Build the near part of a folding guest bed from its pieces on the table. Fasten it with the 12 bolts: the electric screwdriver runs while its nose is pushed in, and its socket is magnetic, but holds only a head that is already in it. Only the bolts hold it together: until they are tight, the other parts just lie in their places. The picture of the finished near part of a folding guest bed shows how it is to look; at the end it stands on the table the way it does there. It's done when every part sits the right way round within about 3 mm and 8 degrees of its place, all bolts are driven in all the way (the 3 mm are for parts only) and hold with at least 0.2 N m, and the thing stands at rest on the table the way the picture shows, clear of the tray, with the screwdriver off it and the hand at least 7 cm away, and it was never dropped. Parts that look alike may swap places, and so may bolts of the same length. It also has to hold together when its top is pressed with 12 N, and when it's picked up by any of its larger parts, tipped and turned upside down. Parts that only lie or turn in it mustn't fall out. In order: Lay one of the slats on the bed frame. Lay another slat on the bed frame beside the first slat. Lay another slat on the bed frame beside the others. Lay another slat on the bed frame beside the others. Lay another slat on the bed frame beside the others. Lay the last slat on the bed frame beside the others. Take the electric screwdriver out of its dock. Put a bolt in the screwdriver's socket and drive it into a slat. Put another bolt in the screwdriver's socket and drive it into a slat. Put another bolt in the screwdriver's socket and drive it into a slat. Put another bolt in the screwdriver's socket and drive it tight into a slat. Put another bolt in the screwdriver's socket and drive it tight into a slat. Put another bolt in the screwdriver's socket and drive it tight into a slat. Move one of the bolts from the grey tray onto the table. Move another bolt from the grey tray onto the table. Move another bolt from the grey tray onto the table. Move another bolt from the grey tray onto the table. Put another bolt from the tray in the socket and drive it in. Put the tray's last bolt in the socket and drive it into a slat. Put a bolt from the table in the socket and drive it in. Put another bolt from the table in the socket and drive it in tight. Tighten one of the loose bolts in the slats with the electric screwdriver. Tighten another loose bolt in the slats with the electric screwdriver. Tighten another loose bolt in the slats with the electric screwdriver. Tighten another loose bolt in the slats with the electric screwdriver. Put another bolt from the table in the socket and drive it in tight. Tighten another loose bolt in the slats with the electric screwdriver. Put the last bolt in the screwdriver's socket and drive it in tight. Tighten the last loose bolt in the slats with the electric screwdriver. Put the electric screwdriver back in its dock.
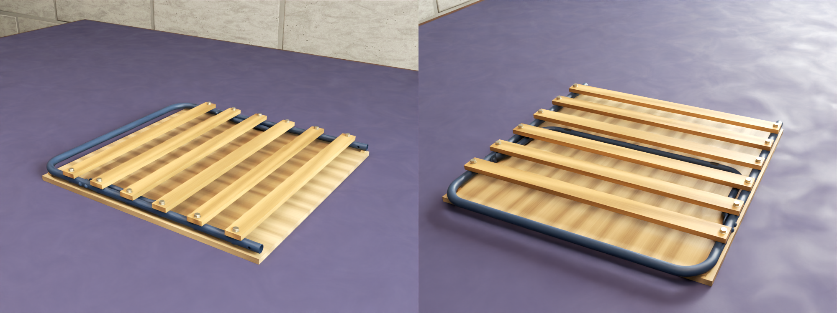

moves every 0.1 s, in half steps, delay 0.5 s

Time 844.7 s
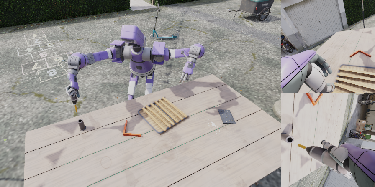C540 R378677461435558451575536444000t569593579i522550594m505542578r487545555e389671562 L570688508476597497525509596024t515473624i524434625m507433625r490460566e614675595

R518538556506442499500
R519546553506444499500
R515556550507448501500
R513558542507458501500
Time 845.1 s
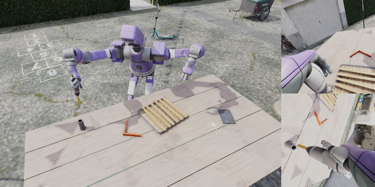C540 R383675472459560432590537478000t569593579i521549594m505542578r487545555e381675570 L570687508476597497525509596024t515473624i524434625m507433625r490460566e614675596

R511556532504468500500r500501497
R509544523504480500500
R505522511504490500500
hold
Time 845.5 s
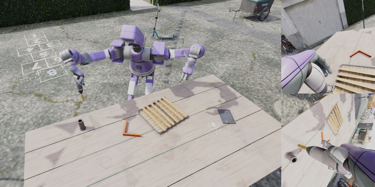C540 R388683483488562423591537516000t569593579i521549593m505542578r487545555e377681575 L570687508476597497525509596024t515473624i524434625m507433625r490460566e614675596

hold
hold
hold
B500503503
